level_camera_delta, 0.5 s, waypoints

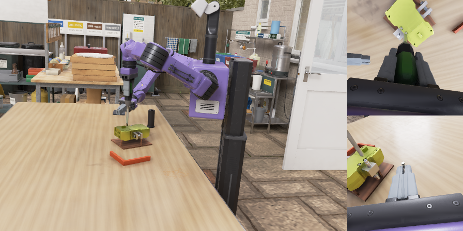R -265 449 1714, -38 30 -88, -92 0 40, 2. L -198 311 1563, 0 100 0, -32 0 -95, 32. Base. Camera 1320, 2 25 97, 100 -7 0

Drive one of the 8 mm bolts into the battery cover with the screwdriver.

R501499500500500500501 L455442577500500500494
